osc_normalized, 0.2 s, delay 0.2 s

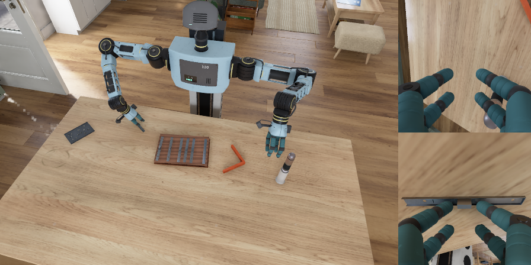R 219 -351 24, -33 25 -91, -62 -79 1, 30, tips 18 -23 131, 19 23 131, -19 22 131, -19 -23 131. L 479 403 286, 46 0 -89, -88 -14 -46, 28, tips 19 22 131, 19 -22 131, -19 -22 131, -19 22 131. Base. Camera 1152 244 1166, -62 -15 -77, -22 97 -1

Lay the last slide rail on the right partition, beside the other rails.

[0.000, 0.000, 0.000, 0.000, 0.000, 0.000, 0.61, 0.000, 0.024, 0.000, 0.000, -0.023, 0.000, 0.000, -0.030, -0.003, 0.000, 0.030, -0.005, 0.000, 0.000, 0.000, 0.000, 0.000, 0.000, 0.49, 0.000, 0.000, 0.000, 0.000, 0.000, 0.000, 0.000, 0.000, 0.000, 0.000, 0.000, 0.000, 0.000, 0.000, 0.000]
